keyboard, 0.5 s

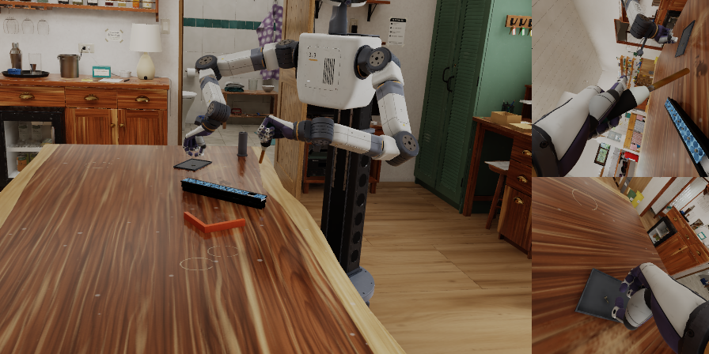R -258 537 2103, 0 100 1, -85 -1 53, 3, tips 17 34 107, 18 60 108, 6 43 74, -9 40 66, -21 40 60. L -19 374 1688, -83 54 -16, 49 55 -68, 0, tips 66 -96 78, 21 -32 80, 6 -27 64, -11 -25 55, -27 -28 48. Base. Camera 574, 1 28 96, 100 -5 0

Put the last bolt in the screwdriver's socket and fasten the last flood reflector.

R> d7 f7 s7 i1 e27 j1 L> a87 r31 w50
